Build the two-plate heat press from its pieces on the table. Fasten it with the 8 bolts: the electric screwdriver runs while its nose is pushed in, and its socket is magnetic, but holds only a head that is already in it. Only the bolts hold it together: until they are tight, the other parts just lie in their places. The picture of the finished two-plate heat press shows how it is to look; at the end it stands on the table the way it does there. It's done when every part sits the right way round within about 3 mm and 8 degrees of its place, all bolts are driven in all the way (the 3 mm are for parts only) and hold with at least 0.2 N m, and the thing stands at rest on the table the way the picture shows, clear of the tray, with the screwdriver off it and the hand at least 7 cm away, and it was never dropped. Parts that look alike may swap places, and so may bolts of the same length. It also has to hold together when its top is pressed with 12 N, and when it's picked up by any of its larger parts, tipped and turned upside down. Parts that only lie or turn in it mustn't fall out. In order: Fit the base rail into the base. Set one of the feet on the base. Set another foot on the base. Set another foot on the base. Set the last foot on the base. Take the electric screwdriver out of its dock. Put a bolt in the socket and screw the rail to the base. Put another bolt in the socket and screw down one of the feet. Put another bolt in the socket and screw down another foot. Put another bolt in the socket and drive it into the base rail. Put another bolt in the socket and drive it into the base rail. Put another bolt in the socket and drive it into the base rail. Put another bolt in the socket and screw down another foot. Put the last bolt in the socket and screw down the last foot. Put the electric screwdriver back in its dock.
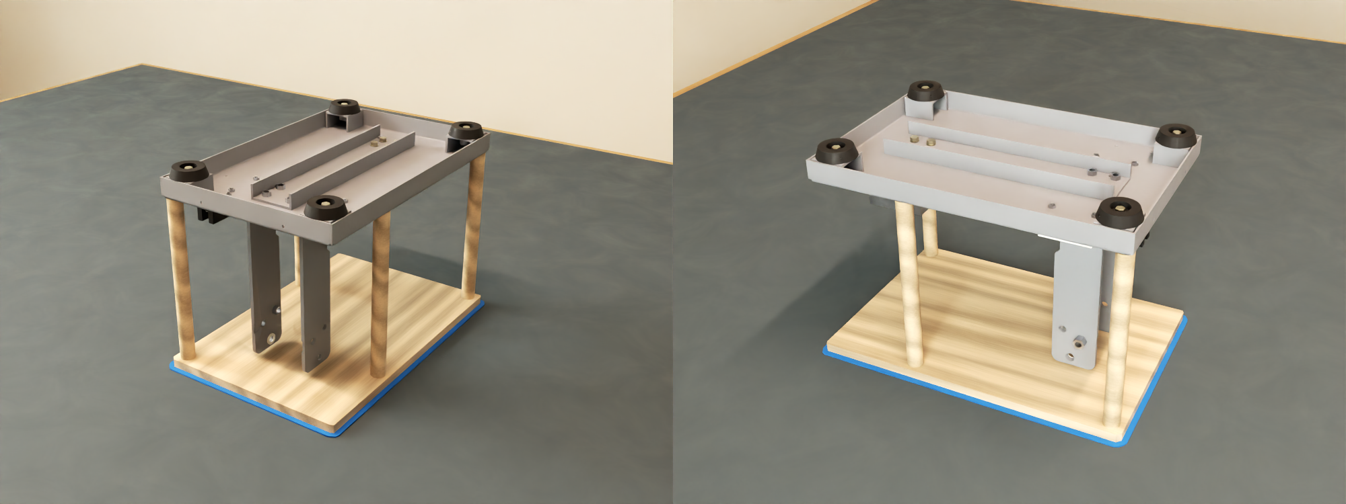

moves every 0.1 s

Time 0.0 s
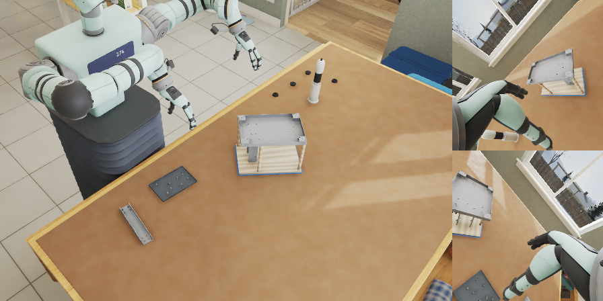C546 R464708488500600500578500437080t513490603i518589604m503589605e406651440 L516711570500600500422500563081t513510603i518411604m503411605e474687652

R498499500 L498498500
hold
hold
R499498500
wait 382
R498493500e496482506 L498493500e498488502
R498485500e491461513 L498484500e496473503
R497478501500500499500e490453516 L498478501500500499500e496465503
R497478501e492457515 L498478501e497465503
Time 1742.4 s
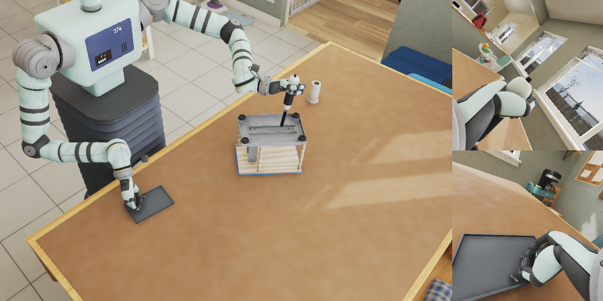C546 R425783459537593495491499400000t515533589i516545590m505537553e335744493 L558694502553492415415495447000t530445586i516470560m504471559e503694596

R500498497501483500500t501505498 L449494481498497514500t499491494
R500498498501484499500 L449496480498497515500e495497472
R499498499500483499500 L450497480498497514500
R499498499500483500500 L449497480498497514500e492493466
R499499500500484500500 L449497480498497514500
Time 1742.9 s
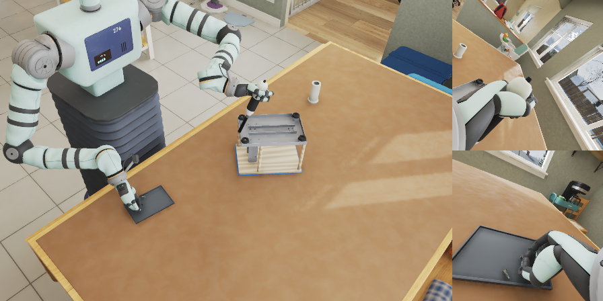C546 R426783458536593509526499403000t515534590i516544591m505537553e329736480 L528693490559503419423469444000t531445586i517470560m504471559e500692582

R499500500500488500500 L449497480498497514500
R499500500501493500500t501504498i501496498 L449497481498497514500e485487462
R499500501t500501499i500499499 L449499482497496514500
Rt500499500i500501500 L450503482497496515500
Rt500498500i500502500 L456514484498497516500t497491494e479500470
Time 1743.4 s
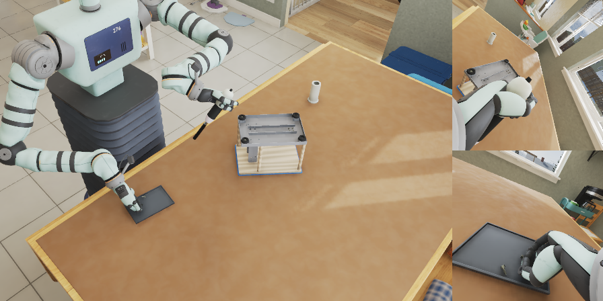C546 R425783458535593514538500407000t515533589i516544591m505537553e327732475 L501695479561514422438448442000t531445586i517470560m504471559e491686562

Rt500497500i500502500 L464525487498497516500m501489488
Rt499496500i499503500 L476537493497497515500
Rt499495501i499504501 L487545498497497514500
R500497502i499505501 L492549500498497515500e483541504
R500496502t499496501 L492549499498497515500
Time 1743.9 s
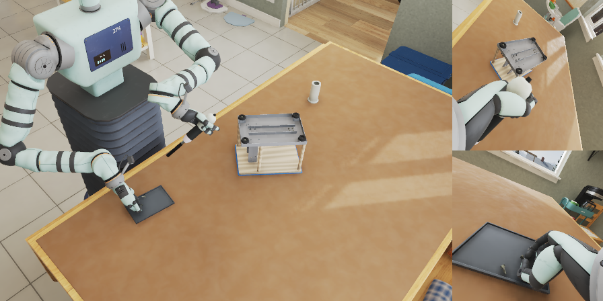C546 R425783458535593514538500407001t515529589i515548591m505537553e327733475 L489717475561527425459430441000t531445585i517470560m505471559e481701557

R500495502t500499501m500500501 L491549499497497514500e479538507
R499494502m500499505 L491549500497498514500m500489487
Rm500499506 L491549500497498514500
Rm500499506 L491549499497497514500e476528507
Rm500500502 L492547499497497513500
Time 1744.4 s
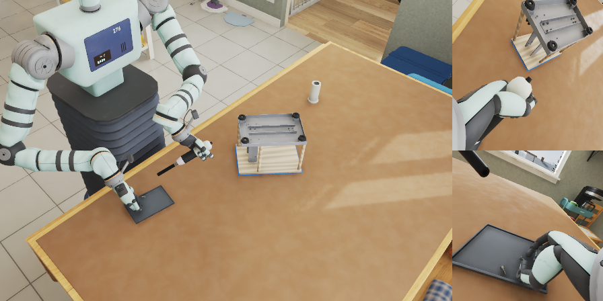C546 R425782458535593514537500407003t515528590i515551591m505536558e326732475 L484745473557538427482419444000t530445585i517470560m505471559e468720560

Rm500500502 L493542499498498512500
Rm500500502 L495530500498499509500
L497518501499500506500
Rm500500502 L499507501m499489487
L500500502500500501500
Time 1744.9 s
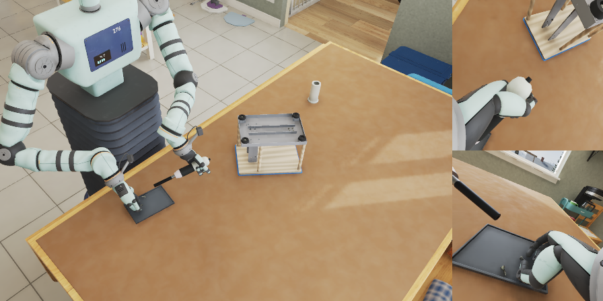C546 R425782458535593514537500407002t515528590i515551591m505536561e327733475 L482761472553544427494416446000t530445585i517470560m505471559e460727562

hold
Rm500501501 L500498501500500501500
L500498501
hold
hold
hold
hold
hold
hold
Lm501489487
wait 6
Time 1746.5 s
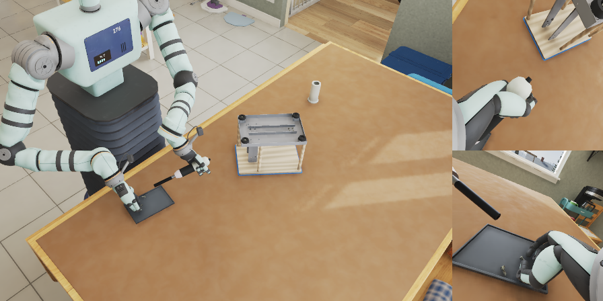C546 R425782458535593514537500407003t515528590i515551591m505537562e327733475 L482761472553544427495416446000t530445585i516470560m504471559e460727562

Lm500489487
hold
hold
Lm499489487
hold
hold
hold
hold
hold
hold
hold
Lm500489487
hold
hold
hold
Lm501489487
hold
hold
hold
hold
hold
hold
hold
hold
Lm499490487
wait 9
Lm501489487
hold
hold
hold
Li502492481
hold
hold
Lm500489487
hold
hold
Lm499489487
hold
hold
Li501492481
hold
hold
hold
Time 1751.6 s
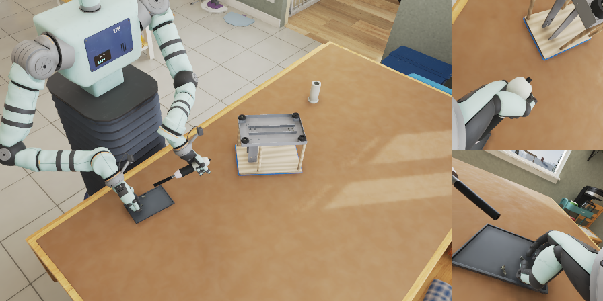C546 R425782458535593514537500407003t515528590i515551591m505537562e327733475 L482761472553544427495416446000t530445585i516470560m505471559e460727562

hold
hold
Lm500489487
hold
hold
hold
Lm501489487
hold
hold
hold
hold
hold
Lm500489487
hold
hold
hold
hold
Lm499489487
hold
hold
hold
hold
hold
Lm500489487
hold
hold
Li502492481
hold
Lm501489487
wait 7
Lm499489487
Li501492481
hold
hold
hold
hold
hold
hold
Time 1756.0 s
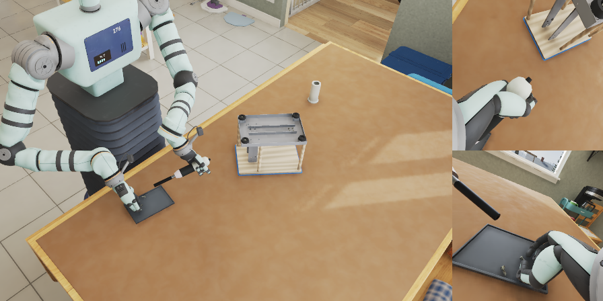C546 R425782458535593514537500407003t515528590i515551591m505537562e327733475 L482761472553544427495416446000t530445585i516470560m504471559e460727562

L499498501e502498499
L496500498
L492502495e499494493
L488504492m501489487e498491489
L486504490e496490488
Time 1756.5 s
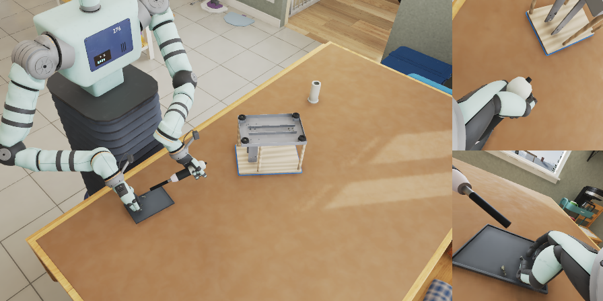C546 R425782458535593514537500407003t515528590i515551591m505537562e327733475 L478763469553544427495416446000t530445585i516470560m505471559e460724559

L488503492
L492501495e497494492
L497500499
hold
hold
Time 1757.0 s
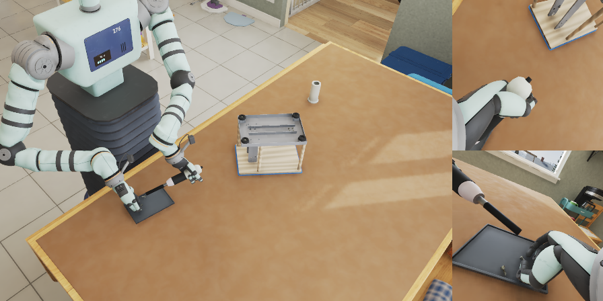C546 R425782458535593514537500407003t515528590i515551591m505537562e327733475 L475764466553544427495416446000t530445585i516470560m505471559e458722556

hold
hold
Lm500489488
hold
hold
Lm499489487
hold
hold
hold
hold
hold
hold
Lm500489487
hold
hold
hold
Li502492481m501489487
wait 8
Lm499489487
Li501492481
hold
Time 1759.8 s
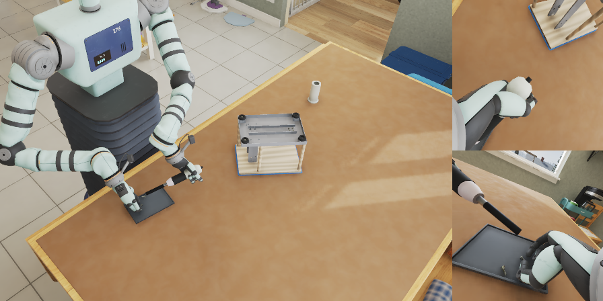C546 R425782458535593514537500407003t515528590i515551591m505537562e327733475 L475764466553544427495416446000t530445585i517470560m505471559e458722556

hold
hold
hold
hold
hold
hold
hold
Lm501489487
hold
hold
hold
hold
hold
hold
hold
Lm500489487
hold
hold
hold
hold
Lm499489487
hold
hold
hold
hold
hold
hold
hold
Lm501489487
Li502492481
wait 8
Lm499490487
Li501492481
hold
hold
hold
hold
hold
Lm500489487
hold
hold
Lm501489487
hold
hold
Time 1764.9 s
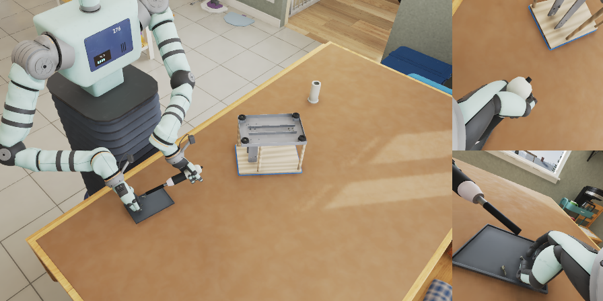C546 R425782458535593514537500407003t515528590i515551591m505537562e327733475 L475764466553544427495416446000t530445585i516470560m505471559e458722556

hold
hold
hold
hold
hold
Lm500489487
hold
hold
hold
hold
hold
Lm499489487
hold
hold
hold
hold
Li502492481m500489487
hold
hold
hold
hold
Lm501489487
hold
hold
hold
hold
hold
hold
Li501492481
hold
Lm500489487
hold
hold
Lm499489487
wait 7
R500499501 Lm501489488
R500501501499500500500
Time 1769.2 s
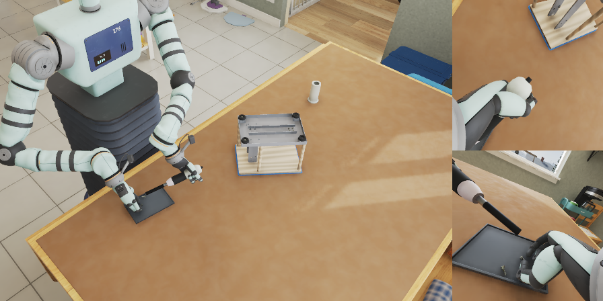C546 R425782458535593514537500407003t515528590i515551591m505537562e327733475 L475764466553544427495416446000t530445585i516470560m505471559e458722556

R501503502
R501504502
R501503501499499500500
Ri500500501
R500502501500500500500t499499501
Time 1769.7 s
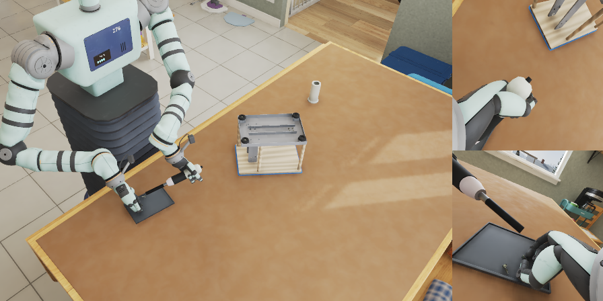C546 R426783458535593513538499408002t515529589i515551591m505537562e327733475 L475764467553544427495416446000t530445585i516470560m505471559e458722556

L500498500
Rt499499502
hold
hold
Rt498499502i499501501 Lm499489487
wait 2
Rt499499501
Rt500501500i500498499m500500499
Rt500504498i501496498m500500497
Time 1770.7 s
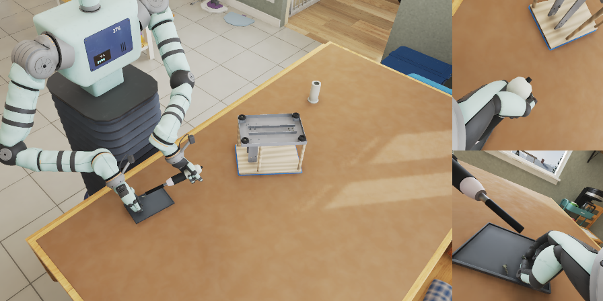C546 R426783458535593513538499408002t515529590i515550591m505537562e327733475 L475764466553544427495416446000t530445585i516470560m504471559e458722556

Rt500505498i501494498
Rm500500497
Rm500500497 Lm501489487
Rt500503500i500498500 Li502492481
Rm500500497
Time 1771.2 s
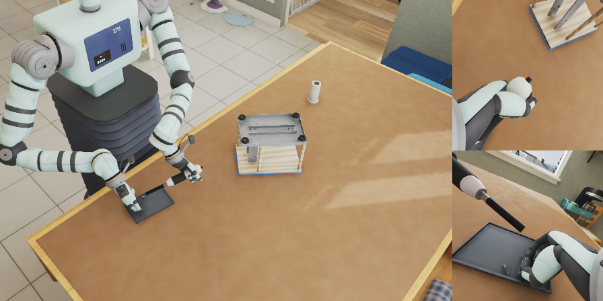C546 R426783458535593513538499408000t516533588i516545589m506537557e327733476 L475764466553544427495416446000t530445585i517470560m505471559e458722556

Ri500498500
Ri501497499m500500497
Rt500503499
Rm500500498
R500500501i500497499m500501498
